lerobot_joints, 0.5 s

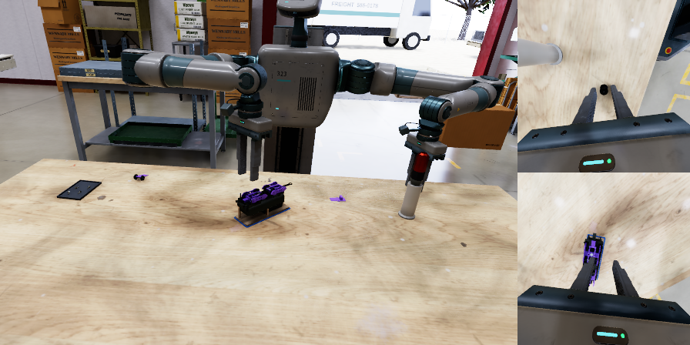R joints 98 35 -92 113 -84 90 122, 550 -137 127, 3 0 -100, -71 -71 -2, 43. L joints 75 82 -81 137 84 -87 -18, 383 406 35, 0 0 -100, -95 -31 0, 35. Torso joints 578. Base. Camera 1369 -67 527, -90 -4 -44, -7 100 4
{"right_j1.pos": 98.2, "right_j2.pos": 35.2, "right_j3.pos": -92.1, "right_j4.pos": 112.8, "right_j5.pos": -84.2, "right_j6.pos": 89.5, "right_j7.pos": 122.5, "right_grip.pos": 33, "left_j1.pos": 75.3, "left_j2.pos": 82.3, "left_j3.pos": -81.4, "left_j4.pos": 136.9, "left_j5.pos": 84.1, "left_j6.pos": -87.3, "left_j7.pos": -17.6, "left_grip.pos": 27, "t1.pos": 577.6, "forward.pos": 0.0, "left.pos": 0.0, "turn_left.pos": 0.0}

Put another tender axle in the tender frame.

{"right_j1.pos": 97.2, "right_j2.pos": 53.4, "right_j3.pos": -92.6, "right_j4.pos": 127.5, "right_j5.pos": -90.1, "right_j6.pos": 89.1, "right_j7.pos": 109.7, "right_grip.pos": 31, "left_j1.pos": 74.9, "left_j2.pos": 82.4, "left_j3.pos": -81.6, "left_j4.pos": 136.8, "left_j5.pos": 83.6, "left_j6.pos": -87.0, "left_j7.pos": -17.8, "left_grip.pos": 14, "t1.pos": 580.3, "forward.pos": -0.1, "left.pos": -0.2, "turn_left.pos": 0.0}
